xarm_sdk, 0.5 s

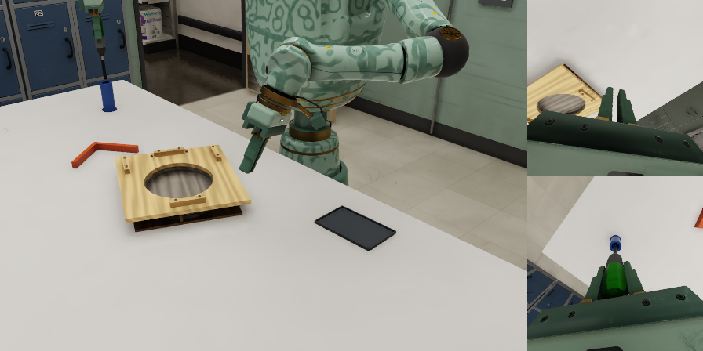R 356 -588 1012, -1 0 -100, 51 86 0, 30. L 507 327 943, 40 -14 -91, 84 45 30, 9. Base. Camera 1092 1045 1402, -58 -67 -46, -75 66 0
right.set_servo_cartesian([356.1, -587.6, 1012.1, -179.7, -0.4, 149.0])
right.set_gripper_position(234)
left.set_servo_cartesian([507.1, 327.1, 943.5, 161.5, 17.3, 112.4])
left.set_gripper_position(72)
base.move(0.0, 0.0, 0.0)

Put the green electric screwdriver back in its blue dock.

right.set_servo_cartesian([354.9, -587.3, 997.2, -179.7, -0.4, 149.1])
right.set_gripper_position(120)
left.set_servo_cartesian([507.2, 327.5, 943.3, 161.5, 17.3, 112.4])
left.set_gripper_position(75)
